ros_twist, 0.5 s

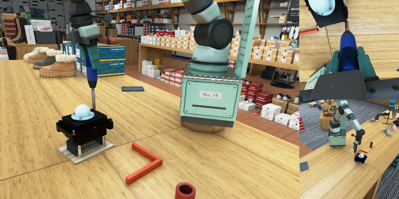R 396 222 271, -13 -18 -98, 82 -57 0, 34. Camera 81 870 389, 17 -93 -32, -98 -19 4

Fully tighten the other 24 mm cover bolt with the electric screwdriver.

twist: {linear: {x: 0.006, y: -0.001, z: 0.000}, angular: {x: 0.00, y: 0.01, z: 0.40}}
gripper: {position: 0.024}
